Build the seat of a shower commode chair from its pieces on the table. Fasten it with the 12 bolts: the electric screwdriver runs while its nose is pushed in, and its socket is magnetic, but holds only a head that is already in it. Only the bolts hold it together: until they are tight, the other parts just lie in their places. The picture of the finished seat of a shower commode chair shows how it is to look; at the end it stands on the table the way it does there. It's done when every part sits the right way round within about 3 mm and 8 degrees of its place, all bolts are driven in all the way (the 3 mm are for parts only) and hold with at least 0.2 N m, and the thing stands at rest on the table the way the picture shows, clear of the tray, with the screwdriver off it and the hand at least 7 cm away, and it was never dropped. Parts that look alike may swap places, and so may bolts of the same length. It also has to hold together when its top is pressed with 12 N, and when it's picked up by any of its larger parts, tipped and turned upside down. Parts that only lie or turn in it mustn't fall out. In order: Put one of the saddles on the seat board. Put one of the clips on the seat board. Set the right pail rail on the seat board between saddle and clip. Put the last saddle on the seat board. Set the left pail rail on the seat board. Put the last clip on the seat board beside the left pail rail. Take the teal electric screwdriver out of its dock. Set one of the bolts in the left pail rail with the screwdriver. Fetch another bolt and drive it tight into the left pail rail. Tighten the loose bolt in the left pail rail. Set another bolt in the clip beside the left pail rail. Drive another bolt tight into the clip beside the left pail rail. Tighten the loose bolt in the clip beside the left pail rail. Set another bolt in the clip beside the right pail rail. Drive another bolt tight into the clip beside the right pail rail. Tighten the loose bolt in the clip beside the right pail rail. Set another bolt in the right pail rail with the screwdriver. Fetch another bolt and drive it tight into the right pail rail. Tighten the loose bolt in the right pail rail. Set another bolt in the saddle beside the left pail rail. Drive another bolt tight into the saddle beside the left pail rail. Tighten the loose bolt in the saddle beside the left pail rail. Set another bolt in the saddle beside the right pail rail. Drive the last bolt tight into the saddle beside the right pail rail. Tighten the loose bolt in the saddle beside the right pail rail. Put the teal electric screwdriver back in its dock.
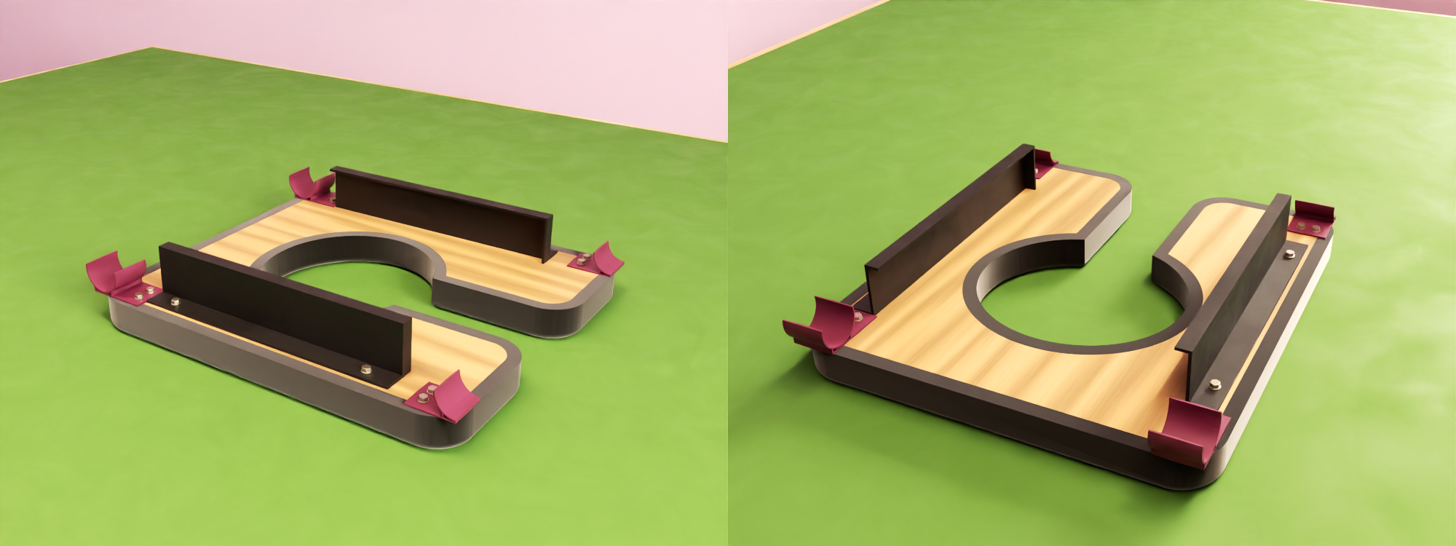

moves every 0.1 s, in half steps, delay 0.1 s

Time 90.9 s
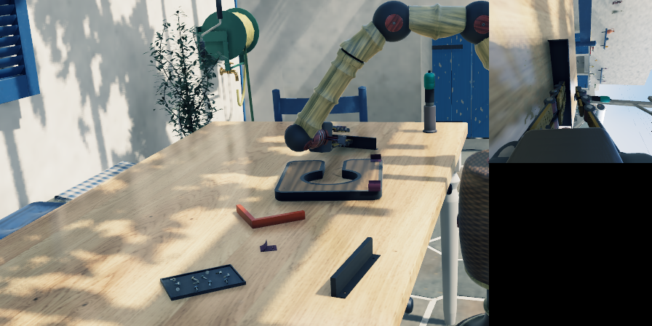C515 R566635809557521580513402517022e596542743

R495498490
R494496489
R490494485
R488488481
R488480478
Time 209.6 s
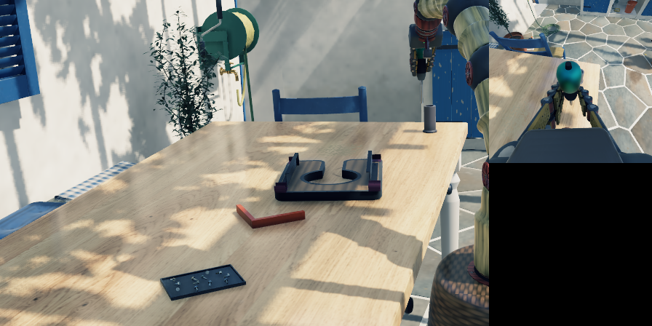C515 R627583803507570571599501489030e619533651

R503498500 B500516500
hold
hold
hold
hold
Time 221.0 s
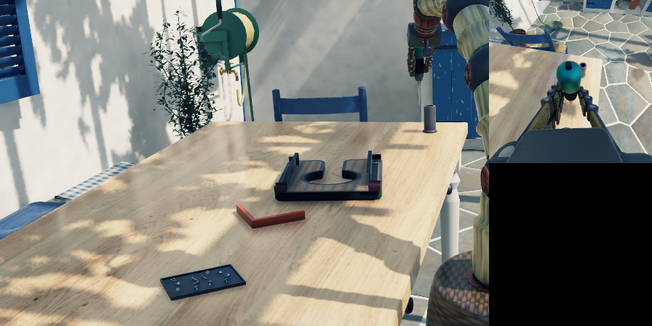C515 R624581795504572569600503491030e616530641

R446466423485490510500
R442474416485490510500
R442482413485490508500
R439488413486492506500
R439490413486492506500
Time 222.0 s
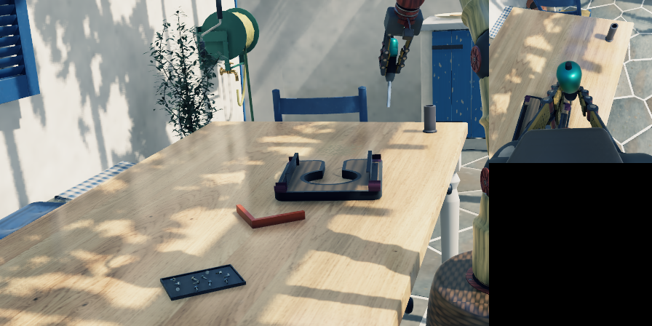C515 R592574752485585550599515503030e609506611

R430500413486492503500
R433502413487492502500
R436502413487494502500
R435502412487494502500
R435500412487494502500
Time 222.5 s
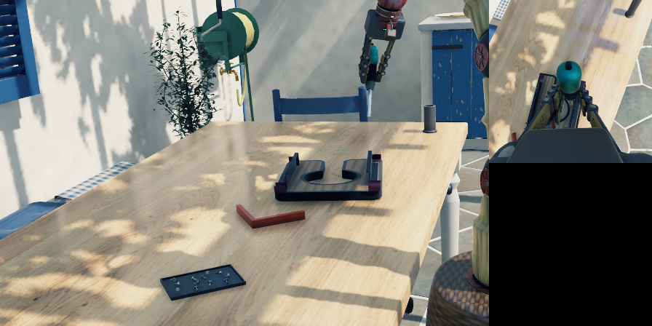C515 R576575732481589541598518507030e606501600

R435504412487494502500
R435508409489494500500
R435510409489494500500
R436508410489494500500
R433508410489494500500
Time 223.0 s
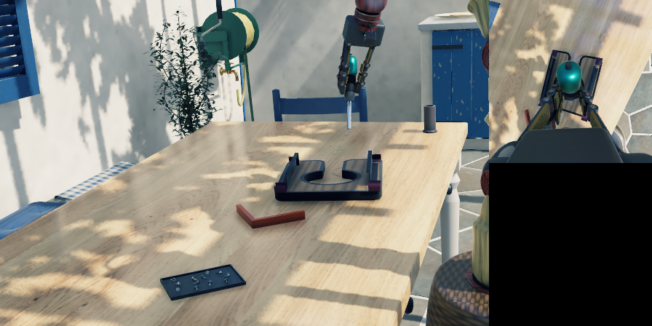C515 R558578709479593531598519510030e603497588

R430510410487494499500
R428510411487494499500
R426510412487494499500
R426512412489494498500
R426512412490494499500
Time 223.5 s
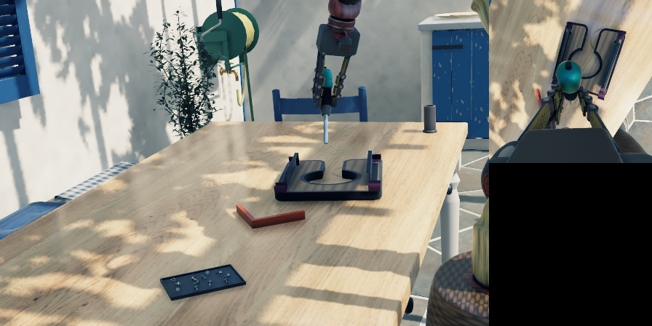C515 R540581687479596520597519513030e600495580

R428510411490494499500
R430510410489494498500
R432510415489494498500
R435512417489494498500
R436514419489494498500
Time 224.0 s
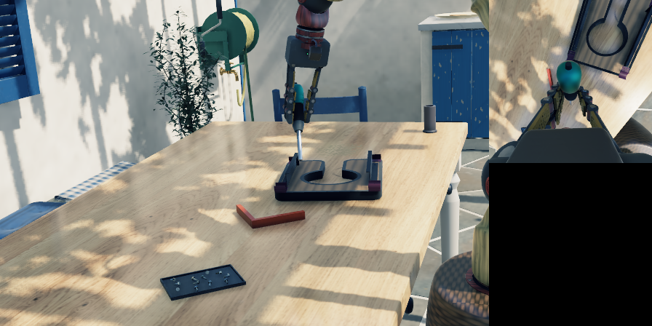C515 R519585663481598510597517516030e596495576

R436516419490494496500
R433516416490496496500
R432518415490496496500
R432516415490494496500
R432516415491494495500
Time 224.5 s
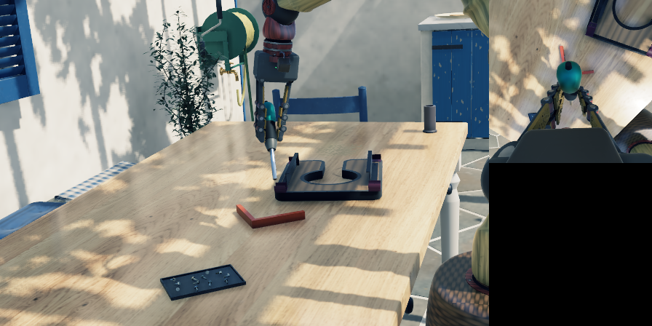C515 R503590643485599502597514519030e590496575

R431516416491494495500
R431520416491494495500
R432522417491494495500
R433526416491494495500
R433528419490494493500
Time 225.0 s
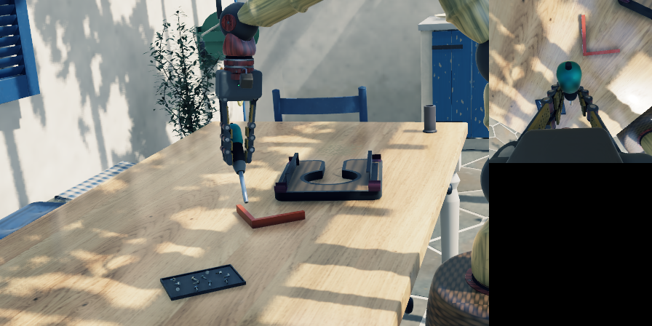C515 R484596622491599494597510523030e578499575

R435530423490494493500
R437534427491494492500
R441538428491494492500
R447540437494494492500
R456538451494494492500
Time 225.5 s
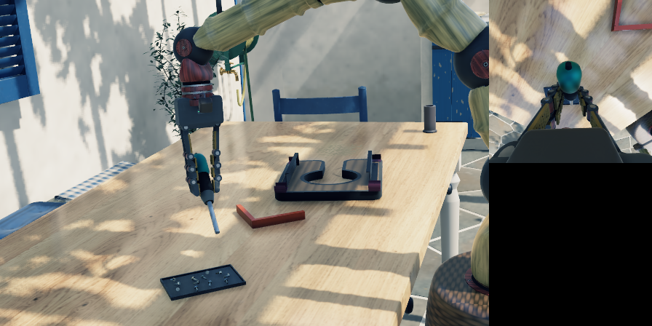C515 R467606601500599487596504528030e561506575

R469530469494496495500
R482520484496498496500
R494508495
hold
hold
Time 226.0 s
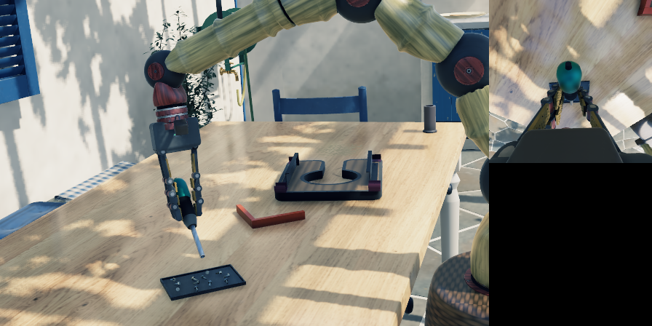C515 R459614593507598483595499531030e550513575

hold
hold
hold
hold
R503494500
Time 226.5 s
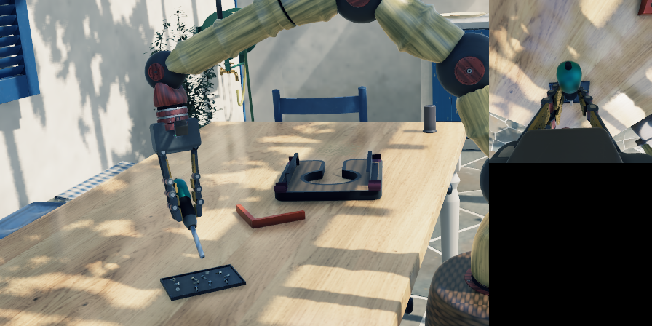C515 R459614593506598483595499531030e550513575

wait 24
R501490499504500498500
R503486494511502497500
R505478486522502494500
R509472476535504492500
R514470464546504494500
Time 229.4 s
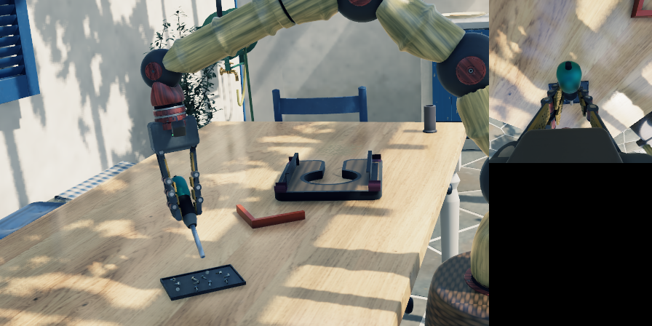C515 R459612592509599491595494530030e551512572

R521470454555502497500
R531472449557500504500
R539478446557498512500
R546488447553492522500
R549496450549488529500
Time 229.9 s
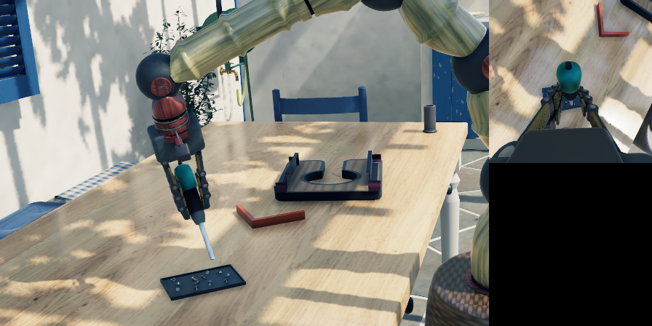C515 R466606579506590543596483522030e563505552

R551506457541486530500
R546514466531484529500
R533518476521486522500
R524518486512492514500
R514514494
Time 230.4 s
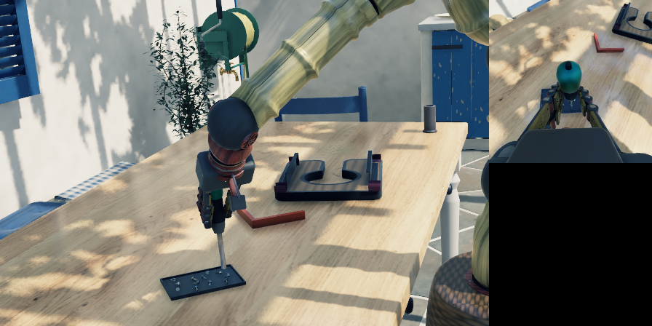C515 R476609570480572566595498531030e575502546

R507506498
R503500500500500500500
hold
hold
hold
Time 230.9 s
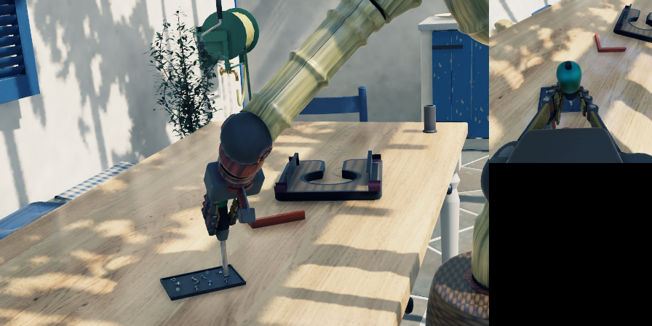C515 R477612569477570568595500532030e576503545

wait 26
R503496500
R503502500
R503506500499500501500
R503506500
R503504500
R501504501
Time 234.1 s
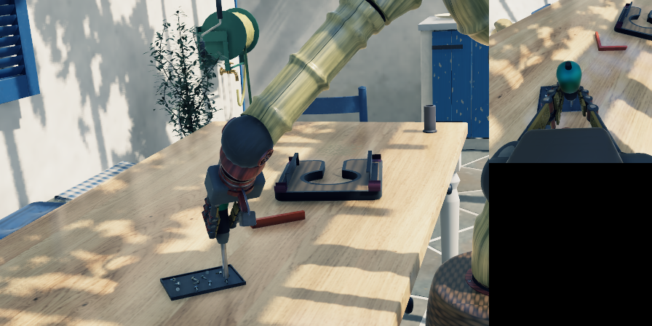C515 R477613568477570567595501532030e575503545

R500502503500496500500
R495498506500490500500
R492498509501486501500
R486498512500482503500
R486498512499480501500
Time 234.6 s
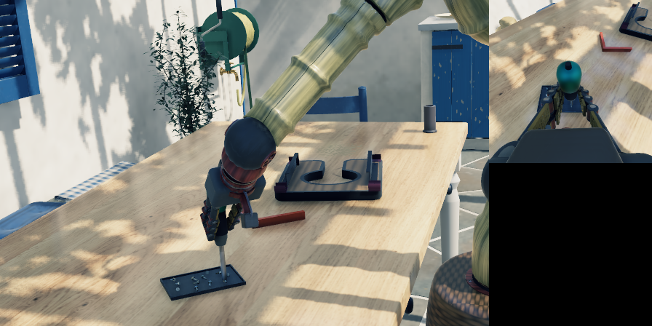C515 R476614569473570566593500537030e576503546

R488498510500482500500
R492496509500486500500
R495492506
R497488506499500499500
R495482506497504494500
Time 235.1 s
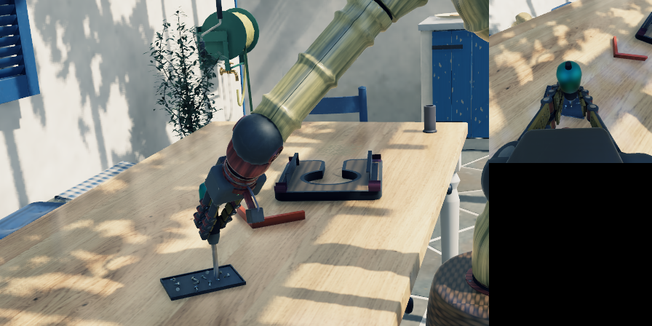C515 R473614572465571561587501549030e579502548

R486480515491512486500
R474486528482524472500
R465498541470530464500
R465508549461528463500
R474512558452522469500
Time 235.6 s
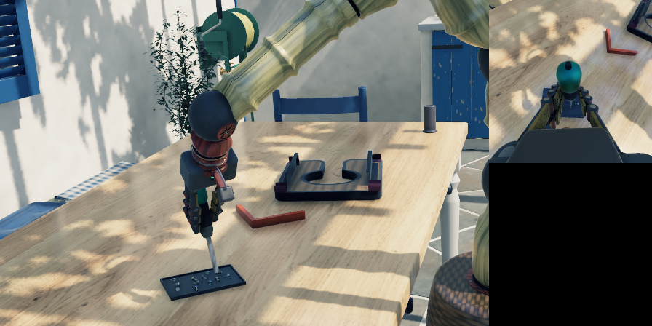C515 R467612577488583554592489537030e567504550

R485516560447518478500
R494520560442512486500
R501526558439506495500
R503528552442504503500
R507526539452502510500
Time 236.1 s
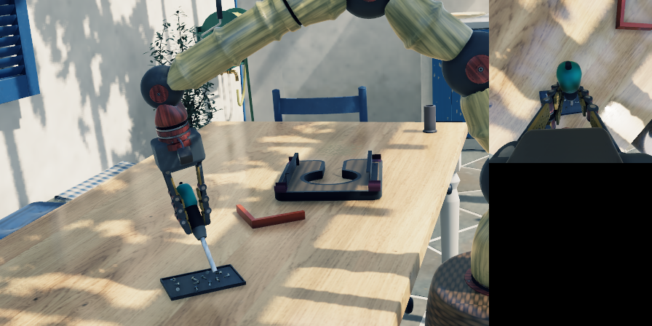C515 R463619592511599508594487531030e551511568

R507516525468500511500
R506506511486500506500
hold
hold
hold
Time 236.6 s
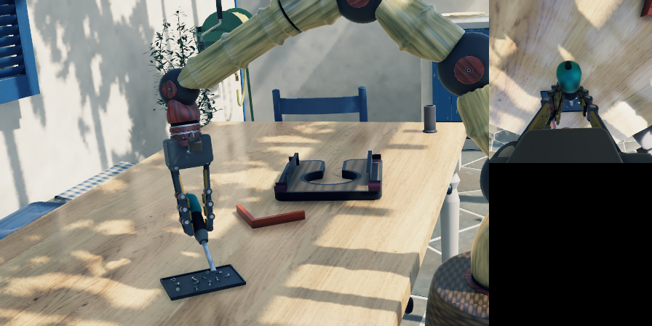C515 R463624598505598482595501531030e551513577

hold
hold
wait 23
R503494500
R500496497500494500500
R496496493499486499500
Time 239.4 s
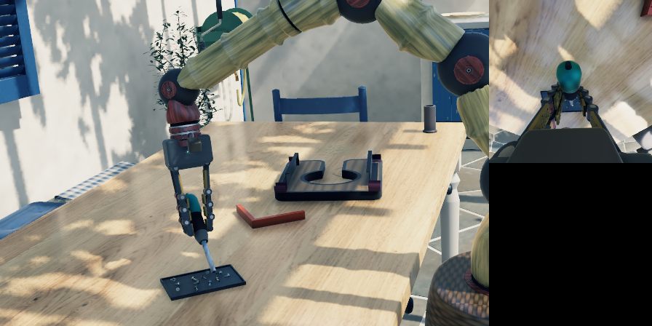C515 R463624597505598483595500532030e551513577

R491498492500482500500
R488498492500482500500
R494502495500488500500
R499506499500494500500
R501506501
